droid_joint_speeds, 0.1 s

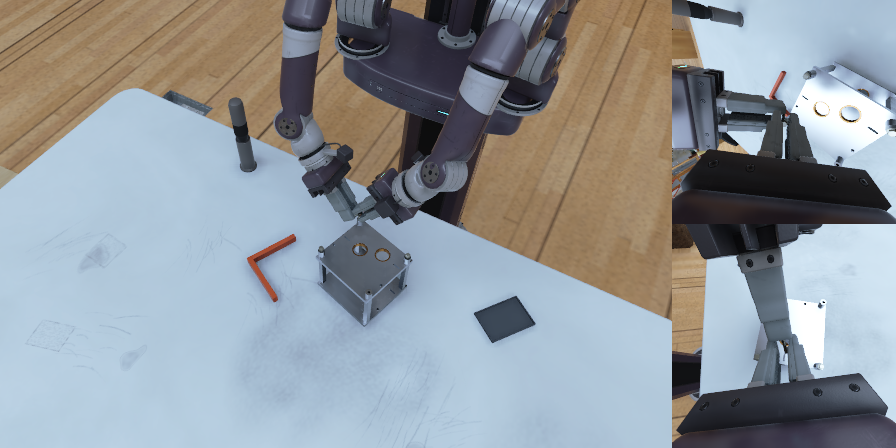R joints -5 21 45 94 82 39 16, 434 -16 982, 13 64 -75, 99 0 17, 16. L joints -7 4 70 74 67 41 -53, 430 12 996, 11 -62 -78, 10 79 -61, 11. Torso joints 788. Base. Camera 1020 286 1863, -50 -29 -81, -49 87 0

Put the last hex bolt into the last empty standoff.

[0.00, 0.00, 0.00, 0.00, 0.00, 0.00, 0.00, 0.83, 0.00, 0.00, 0.00, 0.00, 0.00, 0.00, 0.00, 1.00, 0.000, 0.000, 0.000, 0.00]
